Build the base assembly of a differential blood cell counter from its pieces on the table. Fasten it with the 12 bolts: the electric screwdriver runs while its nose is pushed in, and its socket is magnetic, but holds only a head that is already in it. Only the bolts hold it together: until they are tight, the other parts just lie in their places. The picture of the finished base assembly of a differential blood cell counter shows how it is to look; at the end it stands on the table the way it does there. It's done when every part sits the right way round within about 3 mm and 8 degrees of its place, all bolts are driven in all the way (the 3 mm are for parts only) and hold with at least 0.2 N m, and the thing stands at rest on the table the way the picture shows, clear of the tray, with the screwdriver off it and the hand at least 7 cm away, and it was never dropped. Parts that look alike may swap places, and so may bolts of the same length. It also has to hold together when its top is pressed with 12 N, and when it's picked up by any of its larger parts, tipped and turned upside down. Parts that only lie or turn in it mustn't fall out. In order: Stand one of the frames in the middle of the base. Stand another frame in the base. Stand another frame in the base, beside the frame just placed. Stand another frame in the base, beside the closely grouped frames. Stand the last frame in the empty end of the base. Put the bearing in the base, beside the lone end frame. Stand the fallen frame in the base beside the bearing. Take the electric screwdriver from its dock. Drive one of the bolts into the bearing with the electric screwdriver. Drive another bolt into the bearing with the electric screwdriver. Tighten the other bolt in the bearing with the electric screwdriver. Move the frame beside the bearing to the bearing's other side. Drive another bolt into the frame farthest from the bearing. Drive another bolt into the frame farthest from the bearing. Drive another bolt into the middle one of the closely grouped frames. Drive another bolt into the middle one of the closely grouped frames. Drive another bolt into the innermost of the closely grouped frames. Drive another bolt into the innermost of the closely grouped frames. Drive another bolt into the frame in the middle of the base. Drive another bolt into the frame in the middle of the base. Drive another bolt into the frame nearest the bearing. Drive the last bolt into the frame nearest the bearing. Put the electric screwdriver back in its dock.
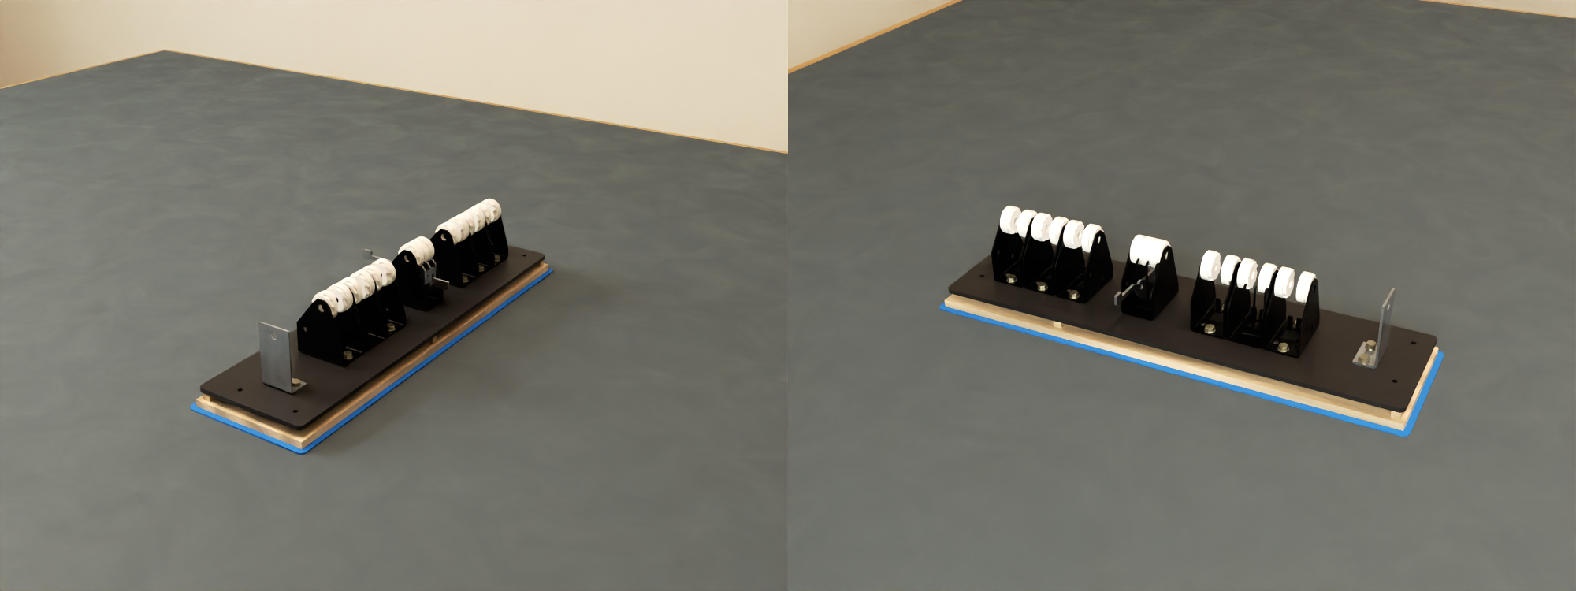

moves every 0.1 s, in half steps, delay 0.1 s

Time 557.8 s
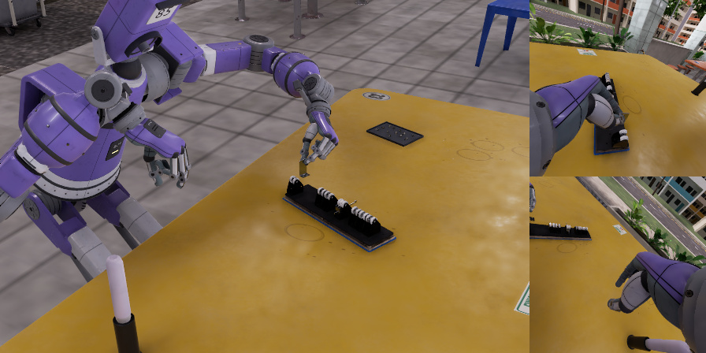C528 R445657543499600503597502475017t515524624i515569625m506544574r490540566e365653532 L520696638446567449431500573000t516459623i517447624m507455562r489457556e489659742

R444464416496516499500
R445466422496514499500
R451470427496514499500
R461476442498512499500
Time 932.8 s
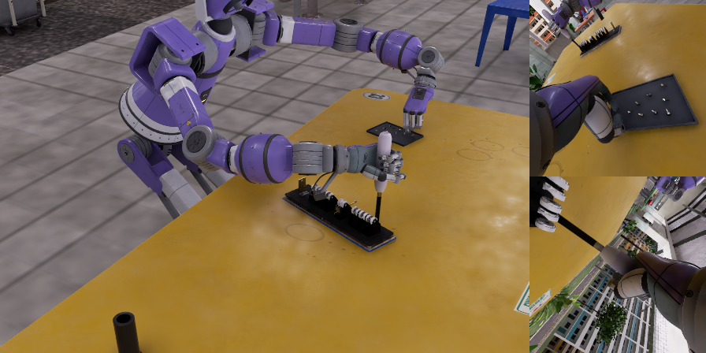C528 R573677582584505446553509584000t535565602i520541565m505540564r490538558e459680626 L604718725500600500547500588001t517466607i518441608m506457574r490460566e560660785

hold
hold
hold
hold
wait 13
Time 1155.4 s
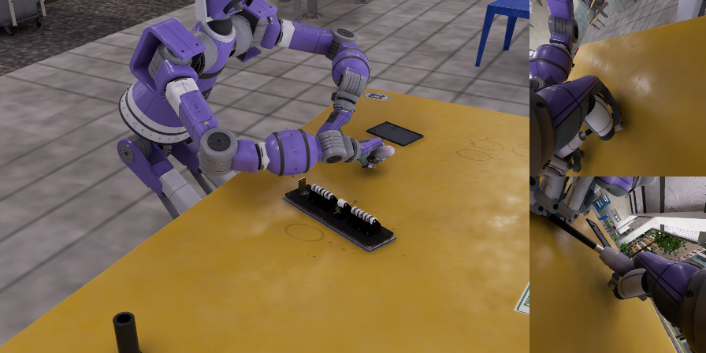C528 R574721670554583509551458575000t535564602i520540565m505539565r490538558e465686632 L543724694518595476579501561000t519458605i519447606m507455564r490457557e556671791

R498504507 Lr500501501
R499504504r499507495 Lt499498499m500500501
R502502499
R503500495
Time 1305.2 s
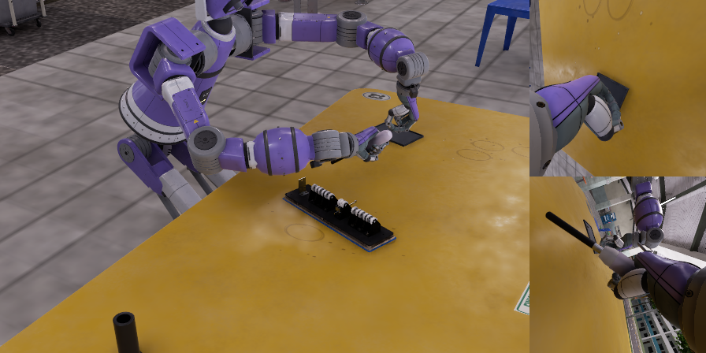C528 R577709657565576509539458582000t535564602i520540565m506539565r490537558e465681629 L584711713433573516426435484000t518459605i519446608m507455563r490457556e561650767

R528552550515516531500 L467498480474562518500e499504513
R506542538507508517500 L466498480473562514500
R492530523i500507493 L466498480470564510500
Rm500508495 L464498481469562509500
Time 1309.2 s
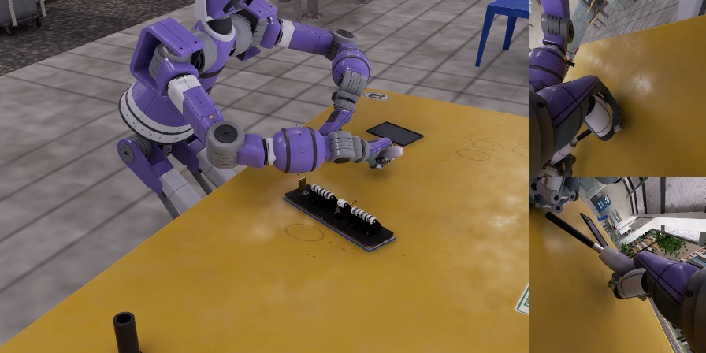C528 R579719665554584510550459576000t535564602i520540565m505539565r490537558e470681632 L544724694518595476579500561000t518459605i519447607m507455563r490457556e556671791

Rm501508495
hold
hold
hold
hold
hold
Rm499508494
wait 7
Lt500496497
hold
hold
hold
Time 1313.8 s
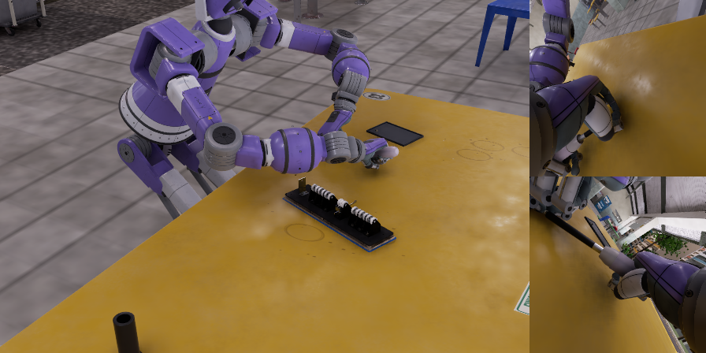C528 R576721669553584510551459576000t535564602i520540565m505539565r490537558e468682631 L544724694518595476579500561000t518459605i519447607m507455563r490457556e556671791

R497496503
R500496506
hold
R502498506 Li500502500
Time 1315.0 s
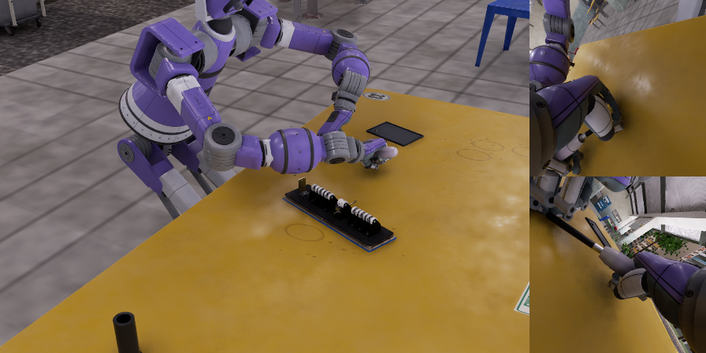C528 R575721670553584510551458575000t535564602i520540565m506539565r490537558e467682631 L544724694518595476579500561000t519459605i519447607m507455563r490457556e556671791

R495502512 L502502499
R495502512
R495502512m500508495
R495502512
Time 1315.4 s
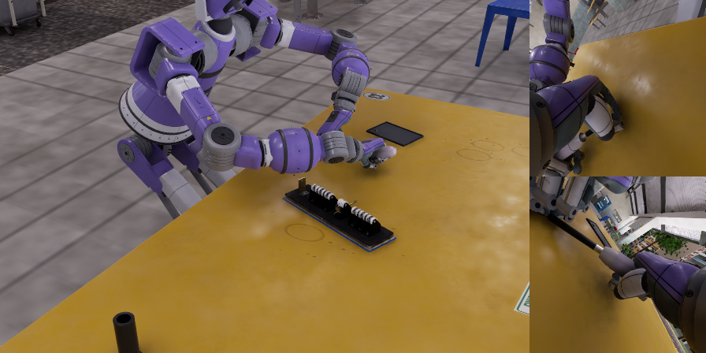C528 R575721671553584510551459576000t535564602i520540565m506539565r490537558e467682631 L543724694518595476579500561000t519459605i519446607m507455563r490457556e556671791

R497504511
R498506509
R498508507
R495508504
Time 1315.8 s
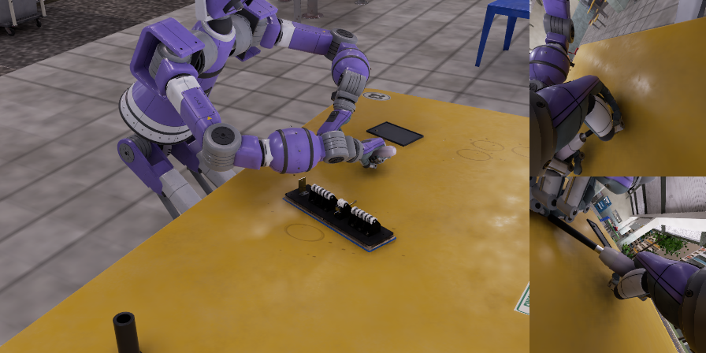C528 R575722671553584511550458576000t535564602i520540565m506539565r490537558e467682631 L543724694518595476579500561000t519460605i519446607m507455563r490457556e556671791

R492504502i501506493 L503504497
Lt499498499i501503499m500500501
R495500504m499508494 Lt499497499r500500501
R493500506
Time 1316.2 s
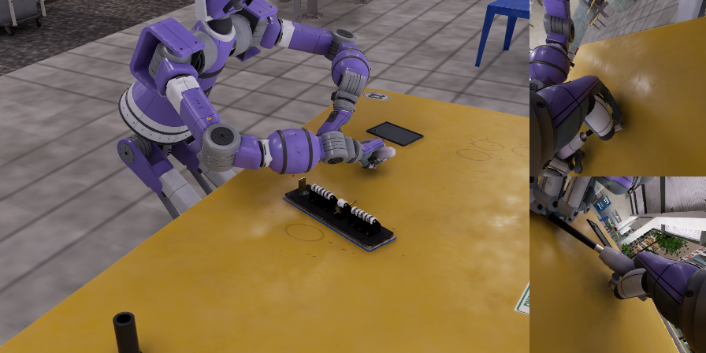C528 R574722671553584511551458575000t535564602i520540565m506539565r490537558e467682631 L543724694518595476579501561000t519459605i519447607m507455563r490457556e556671791

R493498506 Li500503499
R496498507
R498498509
Lt499497498
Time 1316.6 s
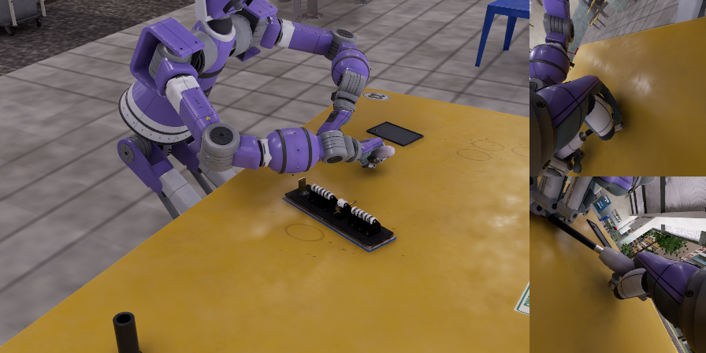C528 R574721671554584510551459575000t535564602i520540565m505539565r490537558e467682630 L543724694518595476579500561000t519458605i519447607m507455564r490457557e556671791

R500502508m501508495r500507495 Lt499498499i500502500
R500504506 Lm500500501
R501504502i501507494 Lm500501501r500500501
R501502498
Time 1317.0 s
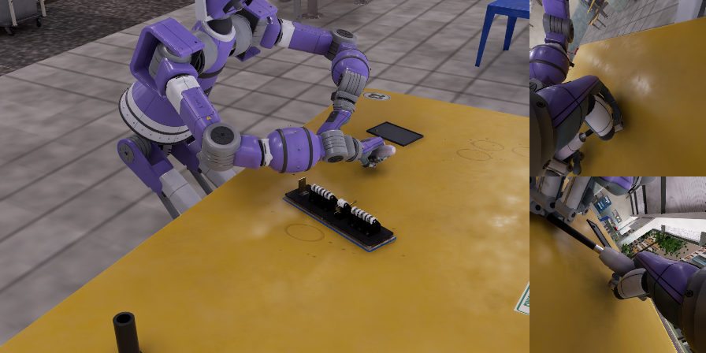C528 R574721671554584510550459576000t535564602i520540565m506539565r490537558e467682631 L543724694518595476579500561000t519458605i519447606m507455564r490457557e556671791

R503500497 Lm500500501
R505498495
R505496495 Lt499497498i501503499
Lm500500499r500500499
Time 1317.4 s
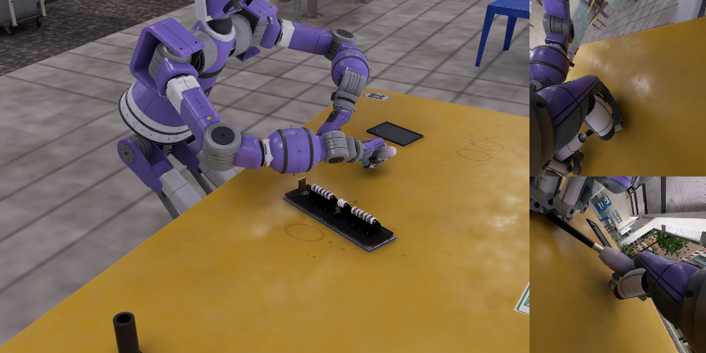C528 R575721670553584510550459576000t535565602i521540566m506539565r490537558e468682631 L543724694518595476579500561000t519459606i519447607m507455565r490457558e556671791

Ri501506493 L504502499m500500498
R502498499 Lt500498499i500502499m500500499
Rm499508494 L502502499
Lm500500501r500500501
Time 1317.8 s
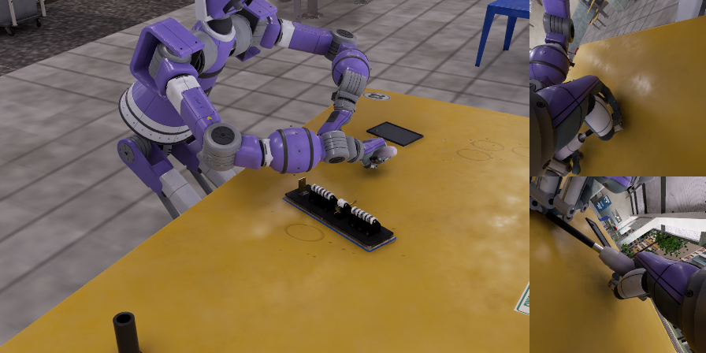C528 R575721670554584510551459576000t535564602i521540565m506539565r490537558e468682631 L544724694518595476579500561000t519459606i519447607m507455564r490457557e556671791

Ri500506493r499507495 Lt500497498i500503499
Lr500500499
L502504499t500498499i500502499r500500499
Lt500499500i501500500
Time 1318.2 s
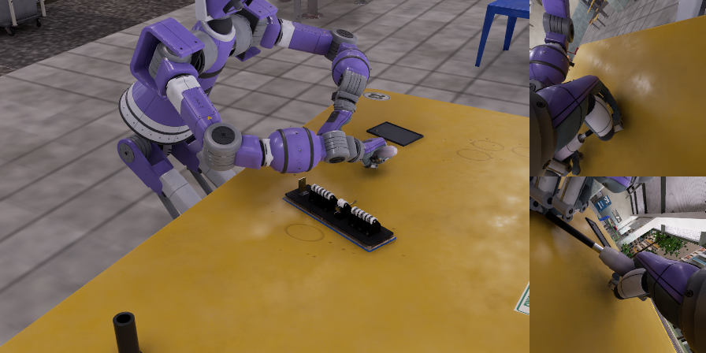C528 R575721670554584510551459576000t535564602i520540565m505539565r490537558e468682631 L544724694518595476579500561000t518459605i519447607m507455564r490457557e556671791

Lt500501500i500499500
Lt500502500i500498500
Lt500503500i500497500
L500502500t500504501i499496501
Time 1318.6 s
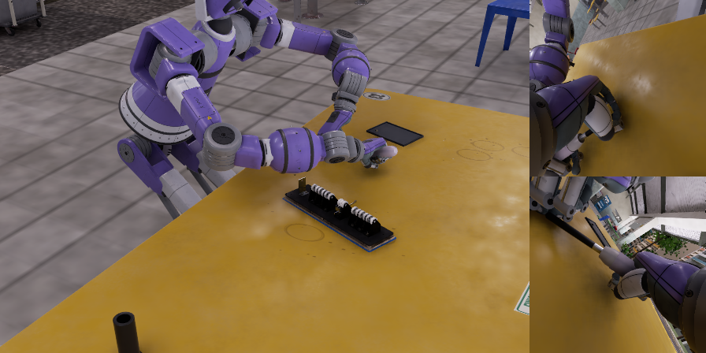C528 R576721670554584510551459576000t535564602i520540565m505539565r490537558e468682631 L544724694518595476579500561000t518460605i519446606m507455564r490457557e556671791

Rm500508494 Lt500504500i499496501
Lt500504501i499496502
Li499496501
Rm501508495 Lt500502501
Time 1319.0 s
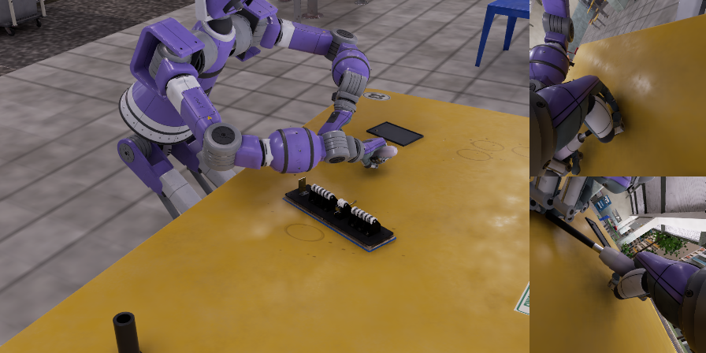C528 R576721670554584510551459576000t535564602i520540565m505539565r490537558e468682631 L544724694518595476579500561000t518463605i519443606m507455564r490457557e556671791

Lt500502501i500497501
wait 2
Li500499501
hold
Li500500502
R503496497m499508494
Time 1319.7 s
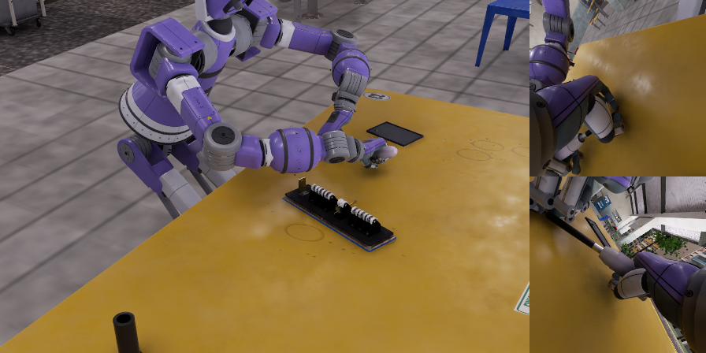C528 R575721670554584510551459576000t535564602i520540565m506539565r490537558e468682631 L544724694518595476579500561001t518464606i519441607m507455564r490457557e556671791

R511492489
R521486478 Lt500499500
R529482469
R534478464
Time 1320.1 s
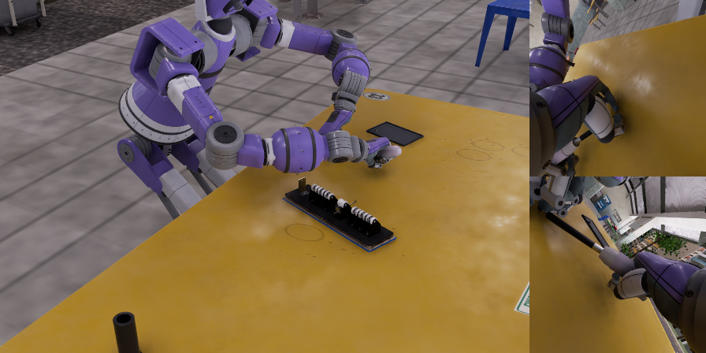C528 R579719666554584510551459576000t535564602i520540565m505539565r490537558e471681633 L544724694518595476579500561001t518464606i519442607m507455564r490457557e556671791

R535476461
R534478464r499507494 Li499500500
R527484472
R516490483
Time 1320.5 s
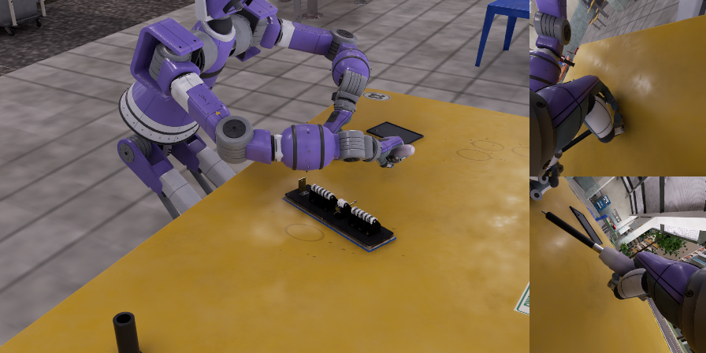C528 R586715658554584510551459576000t535564602i520540565m505539565r490537558e477679636 L544724694518595476579500561000t518464606i518442607m507455564r490457557e556671791

R508494492
hold
R500498500r500507495 Lt500499500i500500501
Rm501508495
Ri501506493
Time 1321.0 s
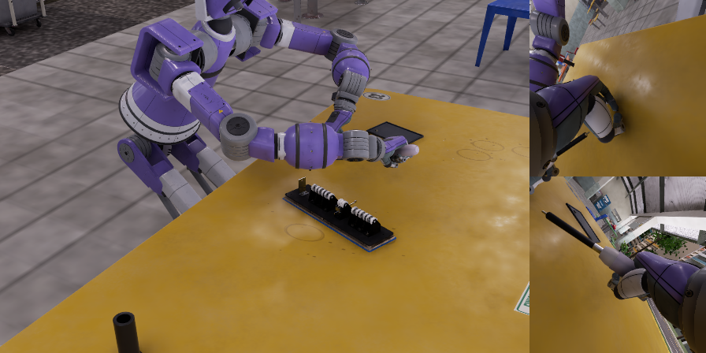C528 R587714658554584510551459576000t535564602i520540565m506539565r490537558e478678637 L544724694518595476579500561000t518463606i519442607m507455564r490457557e556671791

hold
Li501500500
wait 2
Rm499508495 Li500501500
Lt500501500
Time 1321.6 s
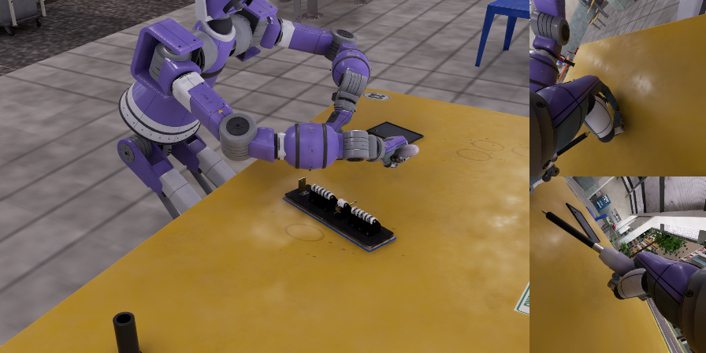C528 R587714658554584510551459576000t535564602i521540565m505539565r490537558e478678637 L544724693518595476579500561000t518464606i519442607m507455564r490457557e556671791

Rr499507495
hold
hold
hold
Rm500508494
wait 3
Ri500506493
hold
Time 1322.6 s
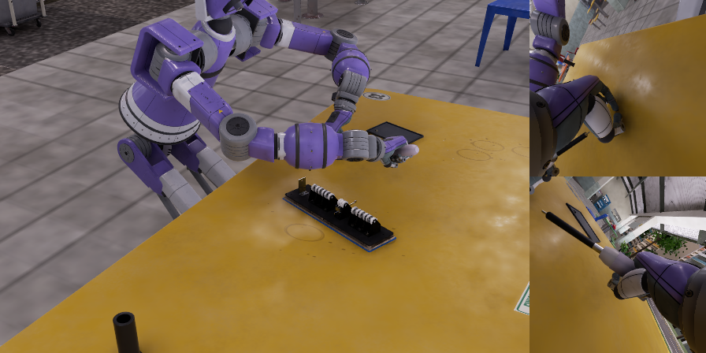C528 R587714658554584510551459576000t535564602i520540565m505539565r490537558e478678637 L544724693518595476579500561000t518464606i519442607m507455564r490457557e556671791

hold
Li499501500
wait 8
Ri501506493 Lt501500500i501500500
hold
hold
Rm501508495
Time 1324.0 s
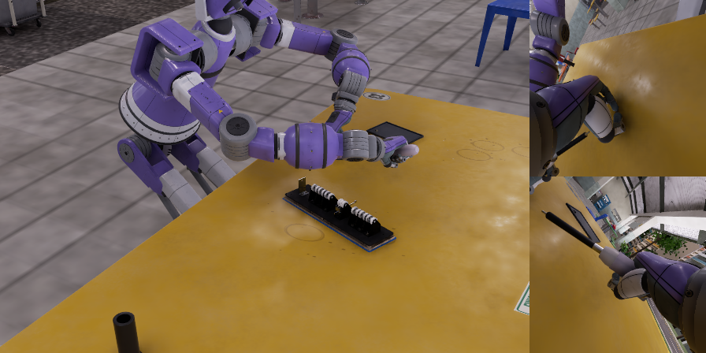C528 R587714658554584510551459576000t535564602i520540565m506539565r490537558e478678637 L544724693518595476579500561000t519464605i519442606m507455564r490457557e556671791

hold
Lt499500500i499500500
Rm500508495
hold
Li500500501
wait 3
Rm499508495
hold
Rr500507495
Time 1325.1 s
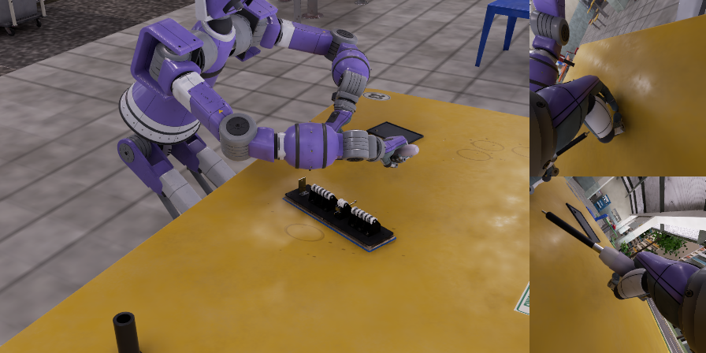C528 R587714658554584510551459576000t535564602i520540565m505539565r490537558e478678637 L544724694518595476579500561000t518463605i519443607m507455564r490457557e556671791

hold
Rm500508494 Li500499501
hold
hold
hold
hold
Rr499507495
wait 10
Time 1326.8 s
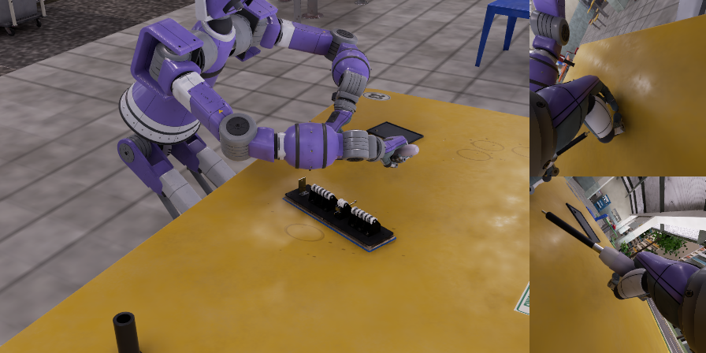C528 R587714658554584510551459576000t535564602i520540565m505539565r490537558e478678637 L544724694518595476579500561000t518463605i519443607m507455564r490457557e556671791

hold
Li500499501
R501490498i500506493 L499496502
R506478492m501508495 L500482506502498499500
R497462482494498493500 L511474518504486501500r500500501
R478450473487494483500 L531478537508466506500t500501501m500501504r500502505
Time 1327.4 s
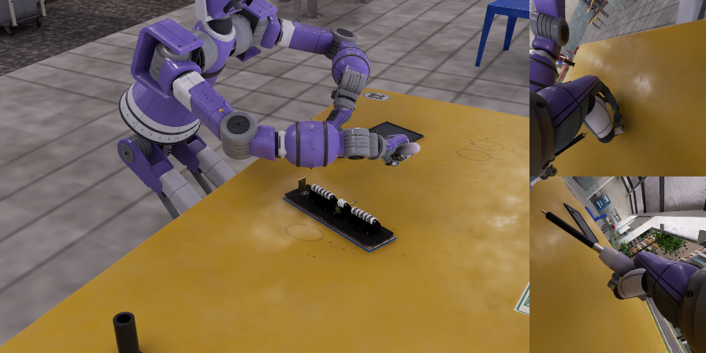C528 R587709655556582508549459577000t535564602i520540565m506539565r490537558e478676635 L545721696519596479575499566000t518463605i519442607m507455565r490457557e556669792

R457442464478492473500 L547488551511450509500m500501507r500502506e490472553
R442438462472490466500 L560492558513440511500i499499500m499501507r500502506
R436438464470490465500 L565494561511436511500t499501500m499500505r500501505
R433440460469488463500m499508495 L568494564509434510500
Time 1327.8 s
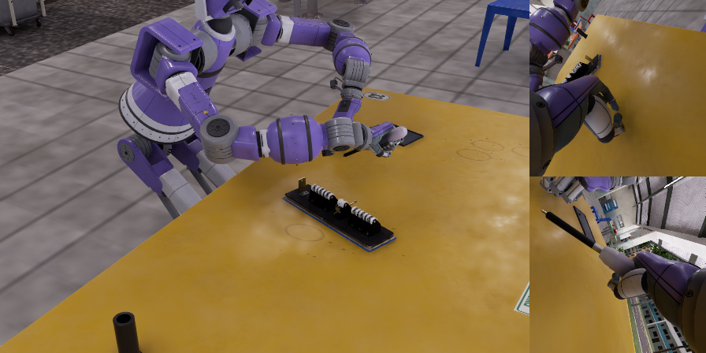C528 R576696647575567497534466588000t535564602i520540565m506539565r490537558e463675626 L558719709517599495540498592001t518465606i518441608m506457572r490460565e553664804

R435440462471488462500 L565494563505436511500m500500502
R437442459471488464500 L565494563503436512500
R437440459471488464500 L568494566501436512500
R437440459469488463500m500508494 L568494566499436511500
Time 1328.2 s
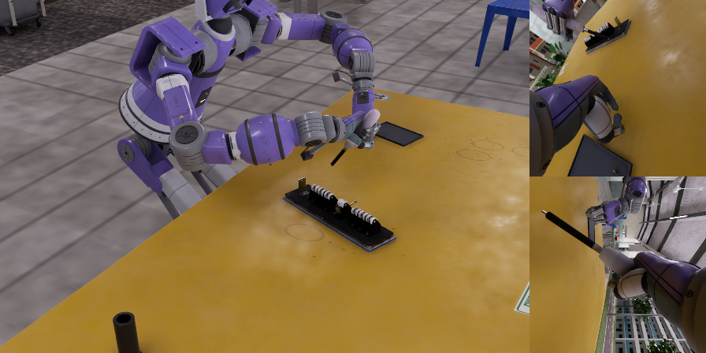C528 R563683639590543492519479596000t535564602i520540565m505539565r490537558e446676620 L571718723508600503496497600001t517465606i518440608m506457574r490460566e548661815

R437442461469488463500 L564496565496438509500
R439442459469488463500 L562496566494440510500
R441448460471488464500i501506493 L550500555494450508500
R448462463474488468500 L532508535495468505500
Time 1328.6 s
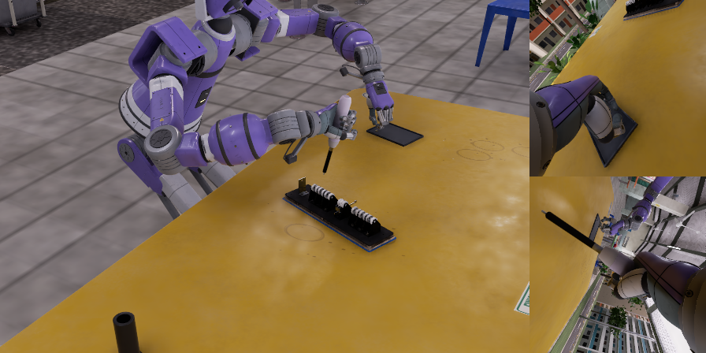C528 R552672632598520492509495600000t535564602i520540565m505539565r490537558e434678619 L582717734501600501461499592001t517465606i518440608m506457574r490460566e543657823

R460488469478492475500 L520510519497482503500
R481520484488496487500
R495540495496498495500
R499540498
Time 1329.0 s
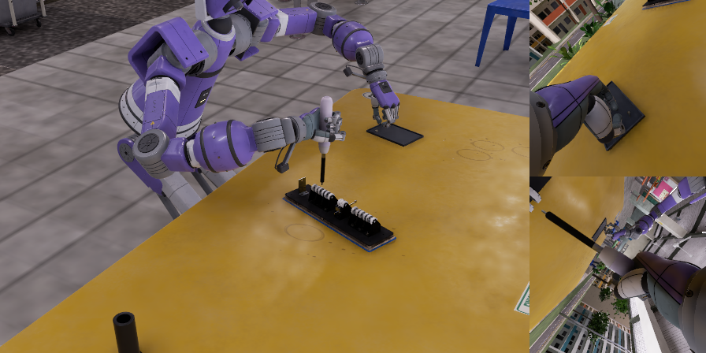C528 R547673628600507495504505600000t535564602i520540565m505539565r490537558e429682621 L584719736500600500454500589001t517465606i518440608m506457574r490460566e542657824

R499530498
R500514500
hold
hold
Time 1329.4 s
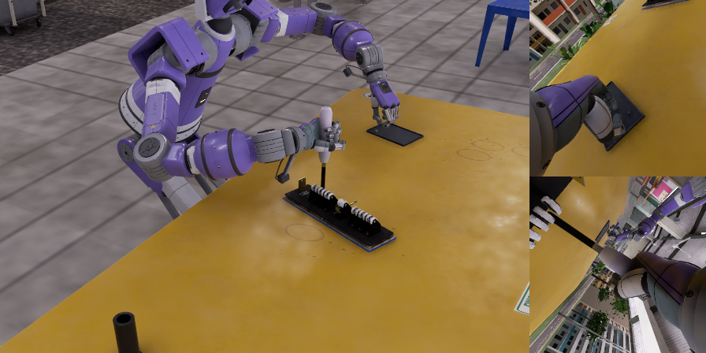C528 R547677628600506495504505600000t535564602i520540565m505539565r490537558e429684622 L584718736500600500454500589001t517465606i518440608m506457574r490460566e542657824

hold
hold
hold
hold
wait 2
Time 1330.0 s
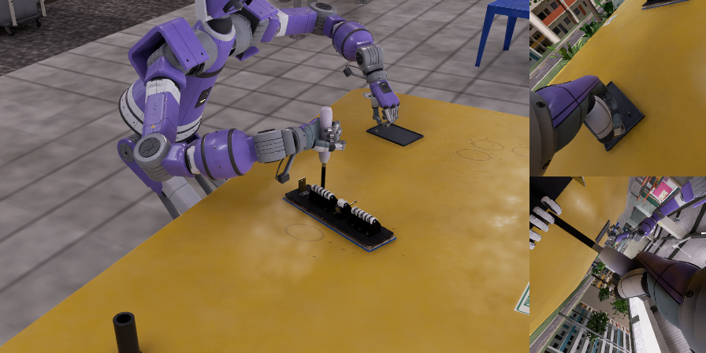C528 R547677628600506495504505600000t535564602i520540565m505539565r490537558e429684622 L584718736500600500454500589001t517465606i518440608m506457574r490460566e542657824

hold
hold
hold
hold
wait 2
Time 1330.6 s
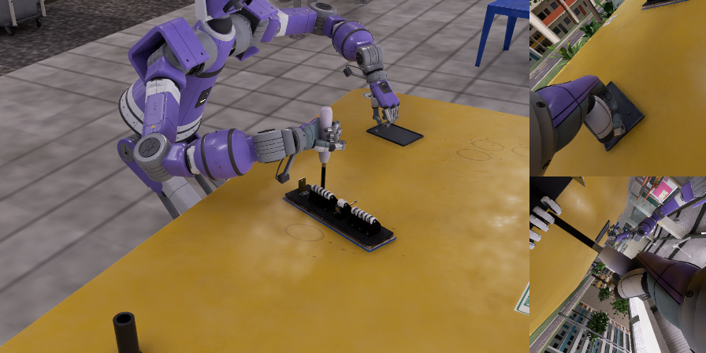C528 R547677628600506495505505600000t535564602i520540565m505539565r490537558e429684622 L584718736500600500454500589001t517465606i518440608m506457574r490460566e542657824

Rm501508495
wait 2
Rm500508495
Rr500507495
hold
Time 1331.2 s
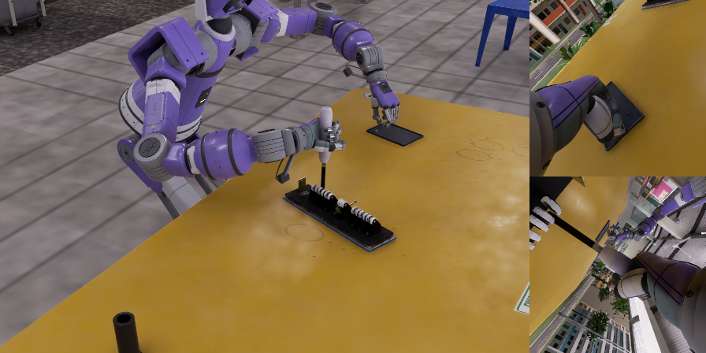C528 R547677628600506495505505600000t535564602i520540565m506539565r490537558e429684622 L584718736500600500454500589001t517465606i518440608m506457574r490460566e542657824

hold
hold
Rm499508495
Rr499507495
hold
Rm500508494
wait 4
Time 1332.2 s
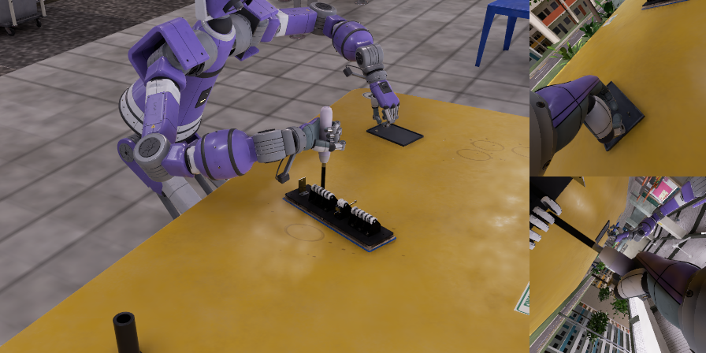C528 R547677628600506495504505600000t535564602i520540565m505539565r490537558e429684622 L584718736500600500454500589001t517465606i518440608m506457574r490460566e542657824

hold
hold
hold
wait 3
L499498498506506498500
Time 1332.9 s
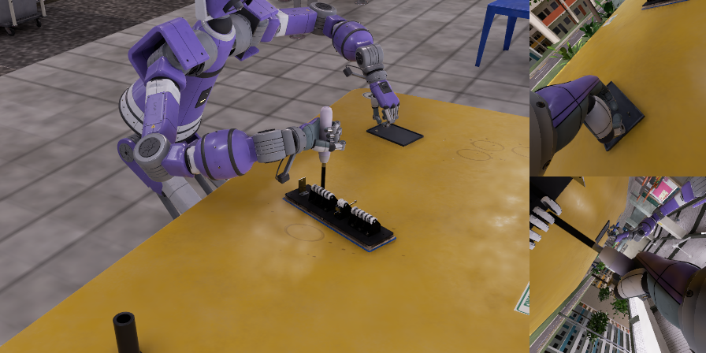C528 R547677628600506495504505600000t535564602i520540565m505539565r490537558e429684622 L584718736500600500454500589001t517465606i518440608m506457574r490460566e542657824

L499496496512516499500
L498496492520530499500e524498473
L497498488529544498500
L496498487531556500500
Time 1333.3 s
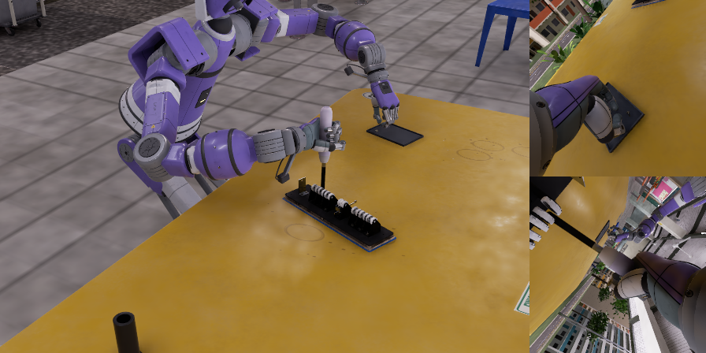C528 R547677628600507495505505600000t535564602i520540565m505539565r490537558e429684622 L584718735502599510468491594001t517465606i518440608m506457574r490460566e546657818

L494500485530564502500
Rm500508495 L494500487524568506500
L495502489517568510500
L495500491511570511500
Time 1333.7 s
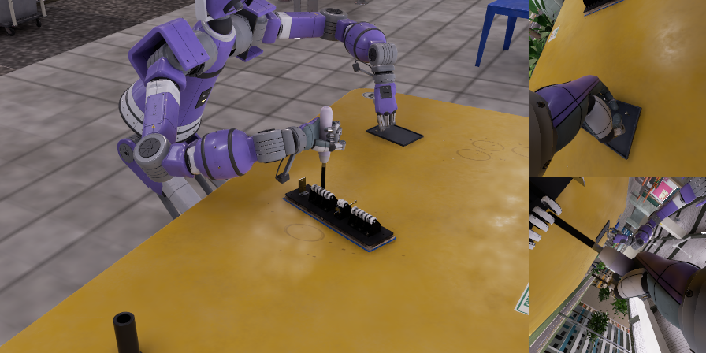C528 R547677628600507495505505600000t535564602i520540565m505539565r490537558e429684622 L583718733509596527518472594001t517465606i518440608m506457574r490460566e552659807

L495500491506570513500
L496498493500570515500
L496500495495570518500e516504454
L496500495490568517500
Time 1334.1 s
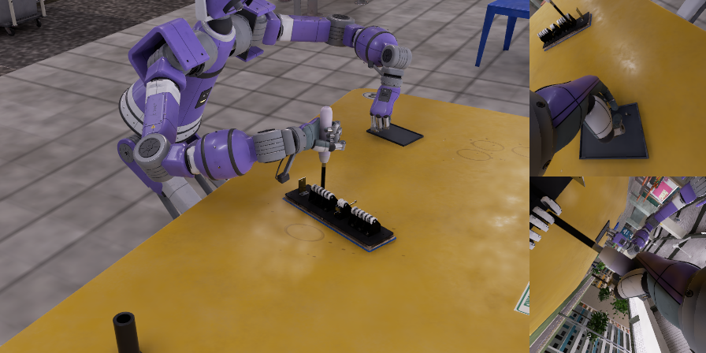C528 R547677628600507495505505600000t535564602i520540565m505539565r490537558e429684622 L582718731512596524559474577001t517465606i518440608m506457574r490460566e556661798

L496500495484568519500
Ri500507494 L497500497483564519500
L499502498481560520500
L499502498483548515500
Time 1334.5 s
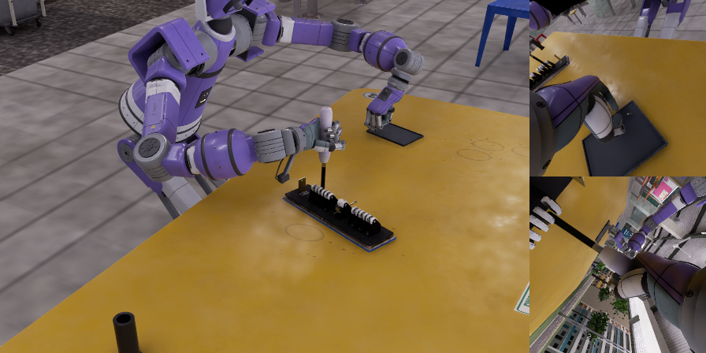C528 R547677628600507495505505600000t535564602i520540565m505539565r490537558e429684622 L581718730506599508590491542001t517465606i518440608m506457574r490460566e558664789

L499504498486532510500
Ri501506493 L500504500493518506500
L500502500
hold
